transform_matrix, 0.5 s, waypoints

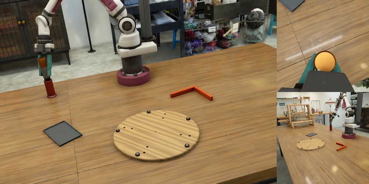R 5 -420 123, 35 -18 -92, -47 -88 -1, 33. Camera 1395 -280 634, -88 19 -45, 25 96 -10
matrix: 0.808 -0.474 0.349 0.005 -0.437 -0.881 -0.183 -0.420 0.394 -0.005 -0.919 0.123; gripper: 0.033

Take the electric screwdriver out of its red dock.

matrix: 0.808 -0.475 0.348 0.005 -0.439 -0.880 -0.182 -0.420 0.393 -0.005 -0.920 0.166; gripper: 0.001
